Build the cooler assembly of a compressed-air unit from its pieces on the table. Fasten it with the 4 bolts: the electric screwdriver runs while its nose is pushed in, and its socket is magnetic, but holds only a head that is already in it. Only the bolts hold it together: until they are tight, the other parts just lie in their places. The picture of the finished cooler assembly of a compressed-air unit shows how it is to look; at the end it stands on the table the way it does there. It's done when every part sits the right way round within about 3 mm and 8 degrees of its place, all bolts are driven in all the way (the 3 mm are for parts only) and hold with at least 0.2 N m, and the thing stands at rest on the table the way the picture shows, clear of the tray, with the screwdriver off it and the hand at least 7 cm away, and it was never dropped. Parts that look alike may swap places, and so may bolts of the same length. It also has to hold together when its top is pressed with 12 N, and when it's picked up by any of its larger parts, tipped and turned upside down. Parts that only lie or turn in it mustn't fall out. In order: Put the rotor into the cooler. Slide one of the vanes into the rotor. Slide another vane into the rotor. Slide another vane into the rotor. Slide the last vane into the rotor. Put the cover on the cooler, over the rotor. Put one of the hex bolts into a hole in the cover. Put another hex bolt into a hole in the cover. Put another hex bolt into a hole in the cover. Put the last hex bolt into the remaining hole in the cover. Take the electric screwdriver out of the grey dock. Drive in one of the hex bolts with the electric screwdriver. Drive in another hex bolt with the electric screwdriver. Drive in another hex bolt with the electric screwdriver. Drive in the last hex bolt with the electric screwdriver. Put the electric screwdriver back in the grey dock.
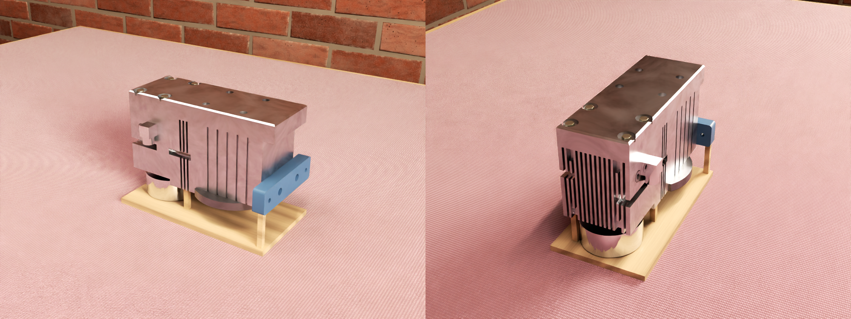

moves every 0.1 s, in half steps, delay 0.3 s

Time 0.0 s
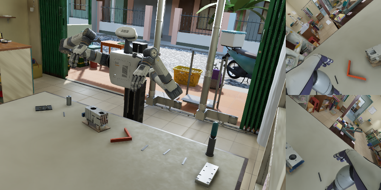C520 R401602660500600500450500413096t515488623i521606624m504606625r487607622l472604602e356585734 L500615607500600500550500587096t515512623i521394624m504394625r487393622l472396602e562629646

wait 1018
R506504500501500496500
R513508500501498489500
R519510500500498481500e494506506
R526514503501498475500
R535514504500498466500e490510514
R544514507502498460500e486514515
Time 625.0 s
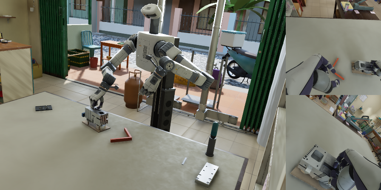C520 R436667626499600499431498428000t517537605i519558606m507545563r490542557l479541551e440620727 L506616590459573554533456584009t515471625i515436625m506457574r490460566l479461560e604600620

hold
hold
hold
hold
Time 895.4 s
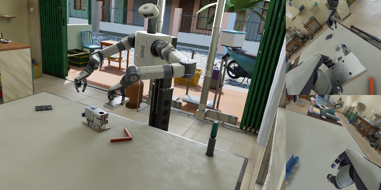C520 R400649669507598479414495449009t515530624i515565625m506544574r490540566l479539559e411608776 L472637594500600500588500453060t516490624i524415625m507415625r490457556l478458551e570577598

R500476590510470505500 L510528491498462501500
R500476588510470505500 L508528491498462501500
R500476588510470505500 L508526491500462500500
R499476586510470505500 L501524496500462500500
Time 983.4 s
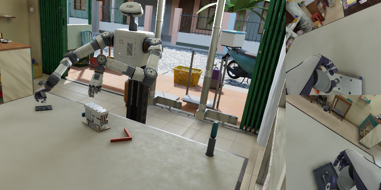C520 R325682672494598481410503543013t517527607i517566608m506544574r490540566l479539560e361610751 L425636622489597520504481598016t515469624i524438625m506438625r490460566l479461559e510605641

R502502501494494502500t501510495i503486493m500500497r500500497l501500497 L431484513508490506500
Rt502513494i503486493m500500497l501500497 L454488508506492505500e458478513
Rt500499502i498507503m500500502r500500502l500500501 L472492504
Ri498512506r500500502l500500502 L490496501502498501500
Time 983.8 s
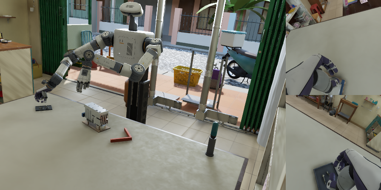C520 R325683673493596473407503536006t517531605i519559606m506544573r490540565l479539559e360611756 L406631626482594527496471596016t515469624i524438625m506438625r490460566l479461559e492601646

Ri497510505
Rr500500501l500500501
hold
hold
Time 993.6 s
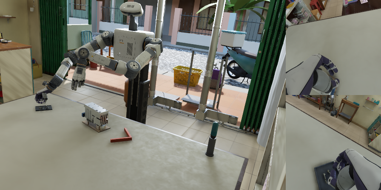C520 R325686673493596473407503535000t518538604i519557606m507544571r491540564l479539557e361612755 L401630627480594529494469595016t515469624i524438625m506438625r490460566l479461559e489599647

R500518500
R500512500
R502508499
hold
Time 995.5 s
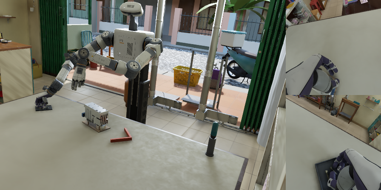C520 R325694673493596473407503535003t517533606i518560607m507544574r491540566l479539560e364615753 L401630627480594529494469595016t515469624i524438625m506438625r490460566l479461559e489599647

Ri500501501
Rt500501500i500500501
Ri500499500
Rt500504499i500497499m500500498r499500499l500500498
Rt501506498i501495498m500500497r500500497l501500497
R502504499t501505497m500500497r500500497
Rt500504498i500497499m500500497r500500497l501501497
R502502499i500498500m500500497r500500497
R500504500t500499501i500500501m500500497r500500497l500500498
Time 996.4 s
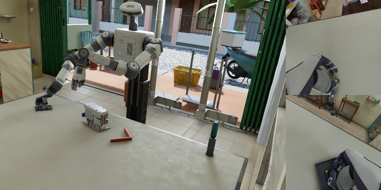C520 R325694673493596473407503535000t518537605i519557606m507544572r490540564l479539558e364615753 L401630627480594529494469595016t515469624i524438625m506438625r490460566l479461559e489599647

Rt500500501m500500497r500501498l500500498
Ri500499501l500501499
Rt500501500
Rt500502500
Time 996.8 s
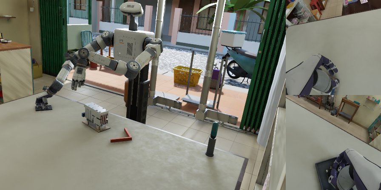C520 R325694673493596473407503535000t518539604i519555605m507544568r490540560l479540555e364615753 L401630627480594529494469595016t515469624i524438625m506438625r490460566l479461559e489599647

hold
hold
Ri500499500
hold
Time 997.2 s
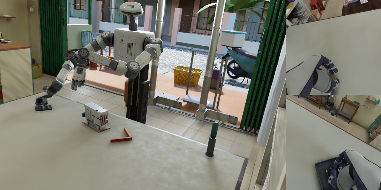C520 R325694673493596473407503535000t518539604i519554606m507544567r490541559l479541554e364615753 L401630627480594529494469595016t515469624i524438625m506438625r490460566l479461559e489599647

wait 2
Re575598519
hold
Rt500502499i500498499
R492504515501502502500i500498500
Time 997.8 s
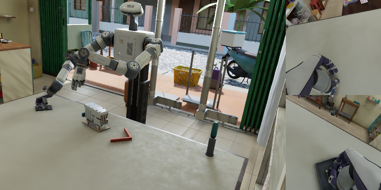C520 R325694673493596473406503535000t518540605i519555606m507544567r490541559l479541554e364615753 L401630627480594529494469595016t515469624i524438625m506438625r490460566l479461559e489599647

R497504503499488502500
R498504501501478502500
R498504501501470502500 L498502501
R498504501500468500500
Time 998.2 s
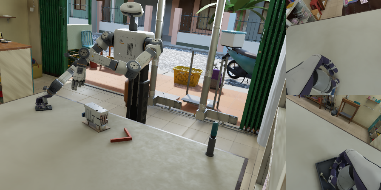C520 R325694673494596472405503532000t518540605i519554606m507544567r490541559l479541554e373627756 L401630627480593529494469595016t515469624i524438625m506438625r490460566l479461559e489599647

R496504501500468500500
R496502499501470502500
R496502499501470502500
R498504501501468502500
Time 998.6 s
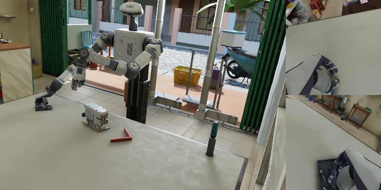C520 R325694673498596472401502514000t518540605i519554606m507544567r490541559l479541554e371626760 L401630627480593529494469595016t515469624i524438625m506438625r490460566l479461559e489599647

R498504501501468502500
R498504501501472502500t500503499r499501499
R498502501500482500500t499502499
hold
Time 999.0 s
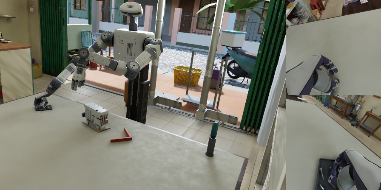C520 R325694673503596473401500490000t518540605i519554607m507544567r490541559l479541554e368624766 L401630627480593529494469595016t515469624i524438625m506438625r490460566l479461559e489599647

Rr500500501
hold
Rr500500499
Rt500503499i500497499
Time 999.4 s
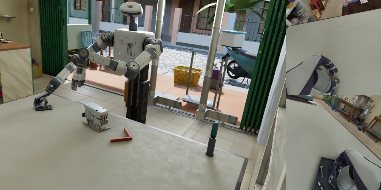C520 R324694673505596473402500482000t518540605i519554607m507544567r490542559l479541554e367623767 L401630627480593529494469595016t515469624i524438625m506438625r490460566l479461559e489599647

Rt500504499m500501499l500500499e542544500
Rm500501498r500501499
Rt501505498i501496498r500501498l500500499
Rt501504498
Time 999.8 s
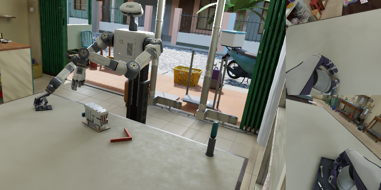C520 R324694672505596473402500482000t518540605i519554607m507544566r490541559l479541554e367623767 L401630627480594529494469595016t515469624i524438625m506438625r490460566l479461559e489599647

Rm500500499l500501499
Rt501505498i501495498
Rt500505498m500500499r500501499
Rl500500499
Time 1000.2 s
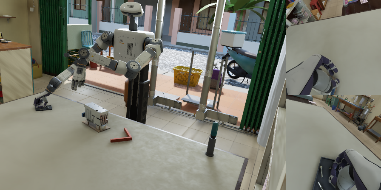C520 R324694673505596473402500482000t518540605i519554607m507545565r490542557l478541552e372628767 L401630627480593529494469595016t515469624i524438625m506438625r490460566l479461559e489599647

Rm500500499
hold
hold
hold
hold
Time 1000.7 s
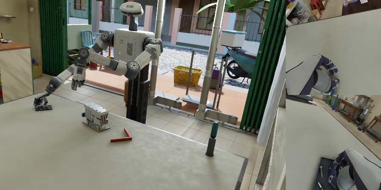C520 R324694673505596473402500482000t518540605i520554607m507545563r490543556l478542551e372628768 L401630627480594529494469595016t515469624i524438625m506438625r490460566l479461559e489599647

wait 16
Rt501505497
hold
hold
Rt501505498
hold
hold
hold
hold
hold
Ri500496498
Rt500502499i500498499
Rt500499500i500501500
Rt500497500i500503500
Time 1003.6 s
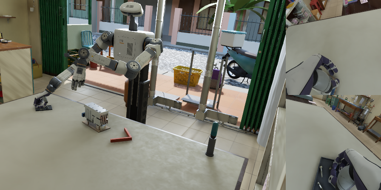C520 R324694673505596473402500482000t518540605i519554607m507545563r490543556l478542551e372628768 L401630627480594529494469595016t515469624i524438625m506438625r490460566l479461559e489599647

Rt500495501i500505500
hold
Rt500496501
Ri500502501
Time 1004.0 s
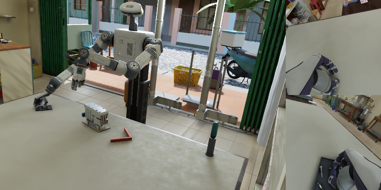C520 R324694673505596473402500482000t518538605i519556606m507545563r490543556l478542551e372628768 L401630627480594529494469595016t515469624i524438625m506438625r490460566l479461559e489599647

Rt500497501i500502501
hold
Ri500502501
R499502504
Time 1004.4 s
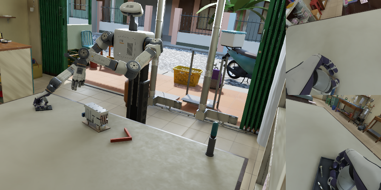C520 R324694673505596473402500482001t518535605i519558607m507545563r490543556l478542551e372628768 L401630627480594529494469595016t515469624i524438625m506438625r490460566l479461559e489599647

R499502509
R497504511
R497504509t499499500
R496504507i499501501
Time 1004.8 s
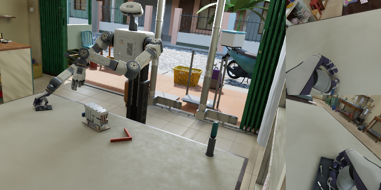C520 R325694673505596473402500482003t519534606i520559607m507545563r490543556l478542551e372628768 L401630627480593529494469595016t515469624i524438625m506438625r490460566l479461559e489599647

Rt498501501i498499501m500499508r500497508l501498506
Rt499501500i499499500m499499511r500497510l501497508
Rt500504499i500497499m499500507r500499506l501498505
Rt500506498i501495498m500501498r500501498l500501499
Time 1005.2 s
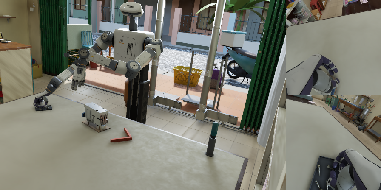C520 R324694674505596473402500482002t518534605i519559607m507544565r490542558l478541552e372628769 L401630627480593529494469595016t515469624i524438625m506438625r490460566l479461559e489599647

Rm500500497r500500497l501501497
R500502500m500500497r500500497
Rt500502500i500498500m500500497r500500497l501501498
R500502500l500500498
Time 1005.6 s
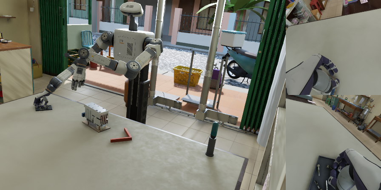C520 R324694675505596473402500482000t518540604i519555606m506544569r490541562l479540556e372628770 L401630627480594529494469595016t515469624i524438625m506438625r490460566l479461559e489599647

Rt500503499i500497499m500500497r500501497l500500498
Ri501496499m500500497r500501497l500500498
R500504500
Rt501504499m500501498r499501498l500501499
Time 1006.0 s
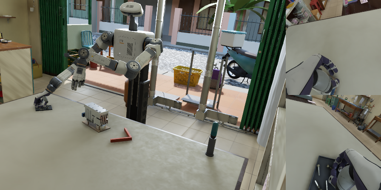C520 R324694675505596473402500482000t518540604i519555606m506544566r490541559l479540553e372628770 L401630627480594529494469595016t515469624i524438625m506438625r490460566l479461559e489599647

Rl500501499
Rt500504498i500496498r500501499
hold
hold
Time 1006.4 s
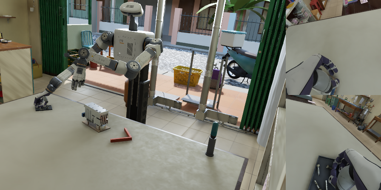C520 R324694675505596473402500482000t518540605i520554606m506545563r490542556l479541551e372628770 L401630627480594529494469595016t515469624i524438625m506438625r490460566l479461559e489599647

hold
hold
Re601582473
hold
hold
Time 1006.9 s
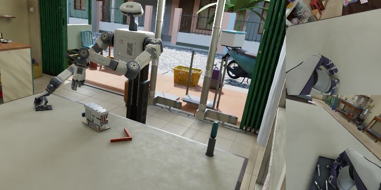C520 R324694675505596473402500482000t518540605i519554606m506545563r490543556l478541551e372628770 L401630627480594529494469595016t515469624i524438625m506438625r490460566l479461559e489599647

hold
hold
hold
hold
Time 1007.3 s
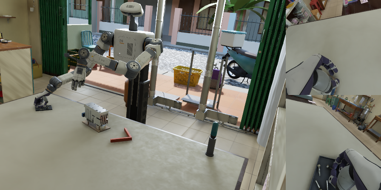C520 R324694675506596473402501482000t518540605i519554606m506545563r490543556l478541551e384638766 L401630627480593529494469595016t515469624i524438625m506438625r490460566l479461559e489599647

hold
hold
hold
hold
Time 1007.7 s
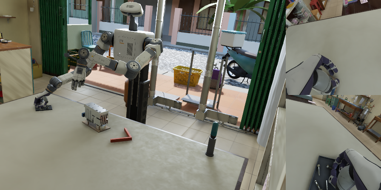C520 R324694675505596473402500482000t518540605i519554606m506545563r490543556l478541551e384638766 L401630627480593529494469595016t515469624i524438625m506438625r490460566l479461559e489599647

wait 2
Rt501504499
R500502500t500503499i500497499
R500496500
R500486500498500499500t500502499 L498502499
R501472498495498497500i500498499m500500501 L498504501
R506456494489496497500r500500501l500500501 L499506502
R512444492484494495500t500502500 L499508502
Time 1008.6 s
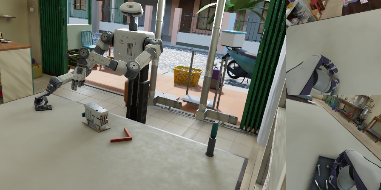C520 R324694675505596473402501482000t518540605i519554607m506545563r490543556l478541551e384638767 L401630627480593529494469595016t515469624i524438625m506438625r490460566l479461559e489599647

R518438490476492491500m500500501 L499510502
R520436490471490486500m500500502r500500501l501500501 L499510502
R525436486468488485500 L497510505
R526436488468488485500 L497510503
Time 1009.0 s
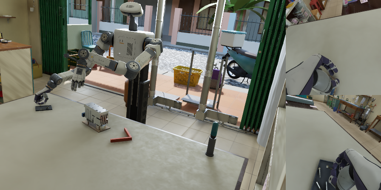C520 R326684673509593465402502479000t518540605i519554607m506545564r490543557l478541552e383638772 L400631627480594529494469595016t515469624i524438625m506438625r490460566l479461559e489600647

R531438484466488485500l500499501 L497510503
R538446480469488487500e500496527 L497510503
R550454472469490487500r500499501 L497510503
R561466467471490488500 L499512502
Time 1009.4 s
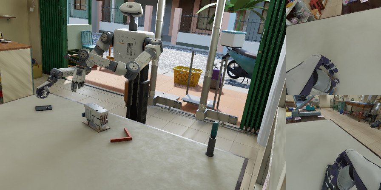C520 R332671670522581446405506470000t518540606i519554607m506545565r490543558l479541552e382637778 L400633628480594529494469595016t515469624i524438625m506438625r490460566l479461559e489601648

R571478459471490488500 L499512504
R576488454471490488500 L499510504
R583492449473490487500 L499510502
R585494449474492489500 L498510501
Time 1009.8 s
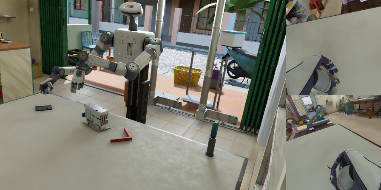C520 R341662664532568434407507463000t518540606i519554607m506545565r490542559l478540553e384638781 L399635628480593529494469595016t515469624i524438625m506438625r490460566l479461559e488601648

R585492451474492489500 L496510501
R581492452474490489500 L497508503
R581490450473490487500 L499506502
R583490449473492487500 L499504502
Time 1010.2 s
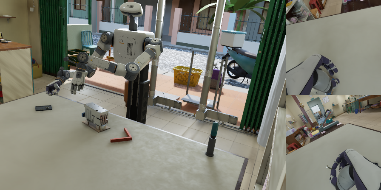C520 R358659654541551425411507455000t518540606i519554607m506545565r490542559l478540553e392643778 L399637629480594529494469595016t515469624i524438625m506438625r490460566l479461559e488602649

R585490449473492487500
R585490449474490489500
R577490451476492491500
R566490457479494492500
